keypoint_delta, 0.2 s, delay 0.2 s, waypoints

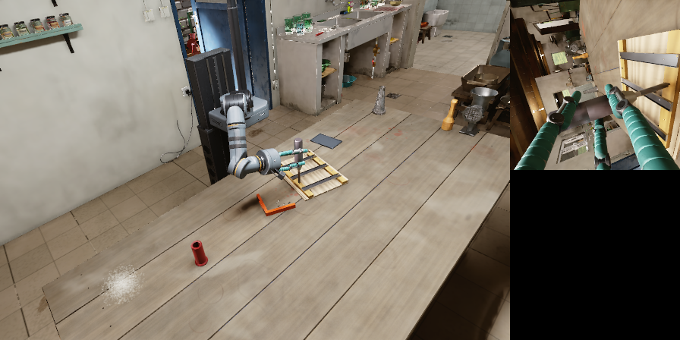R 121 721 1082, 83 25 51, 8 84 -54, 52. Base. Camera 1657, -6 58 81, 99 10 0

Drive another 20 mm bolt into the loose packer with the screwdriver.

R500503500503534479497468521 B500501500
